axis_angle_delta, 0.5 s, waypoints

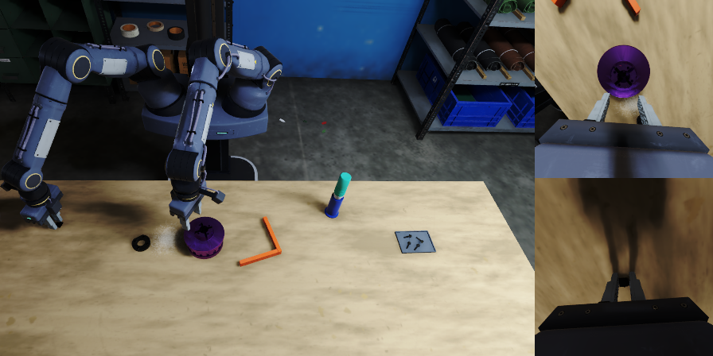R 528 -440 15, 0 -1 -100, -97 25 0, 18. L 587 -19 122, 0 0 -100, 89 -46 0, 50. Base. Camera 1146 89 987, -63 10 -77, 6 99 8

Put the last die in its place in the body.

right position: -0.4 5.0 4.9; rotation: 0.94 -0.02 0.33 7.4; gripper: 1.3
left position: -0.1 0.0 0.1; rotation: -0.68 -0.02 -0.73 1.0; gripper: 2.0
